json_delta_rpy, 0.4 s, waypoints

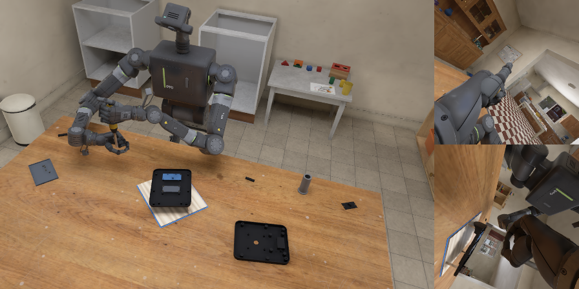R 433 -109 142, 32 93 -20, -94 33 0, 0, tips 17 40 106, 19 52 108, 7 45 63, -10 43 56, -22 42 51. L 445 -199 379, -10 -99 10, -98 8 -18, 0, tips 66 -95 80, 21 -37 70, 5 -33 67, -11 -36 71, -29 -44 73. Base. Camera 1382 509 1126, -75 -17 -65, -28 96 7

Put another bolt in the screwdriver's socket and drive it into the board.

{"right": {"thumb": {"thumb_x": 3.1, "thumb_y": 19.7, "thumb_z": -13.3}, "index": {"index_x": 5.0, "index_y": -19.6, "index_z": -16.6}, "middle": {"middle_x": 0.0, "middle_y": 0.0, "middle_z": -0.1}, "ring": {"ring_x": -0.1, "ring_y": 0.4, "ring_z": 0.5}, "little": {"little_x": 0.3, "little_y": 0.1, "little_z": 0.0}}, "left": {"position": {"x": -21.8, "y": 23.6, "z": -9.3}, "rotation": {"roll": 0.3, "pitch": -0.2, "yaw": -0.3}, "thumb": {"thumb_x": -1.1, "thumb_y": -0.8, "thumb_z": 0.5}, "index": {"index_x": 0.3, "index_y": -1.3, "index_z": -2.6}, "middle": {"middle_x": 0.0, "middle_y": -2.2, "middle_z": -5.5}, "ring": {"ring_x": -0.1, "ring_y": -0.8, "ring_z": -4.2}, "little": {"little_x": -0.1, "little_y": -0.1, "little_z": -1.4}}, "base": {"forward": -0.1, "left": -0.1, "turn_left": 0.0}}
